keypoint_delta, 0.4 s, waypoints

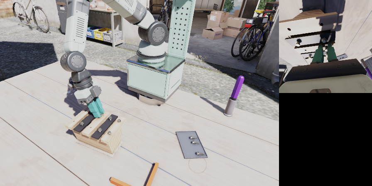R -157 460 574, 34 93 -12, 36 -1 93, 18. Camera 596, 1 53 85, 100 -2 0

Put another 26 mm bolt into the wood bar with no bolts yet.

R502490499499501499499501499
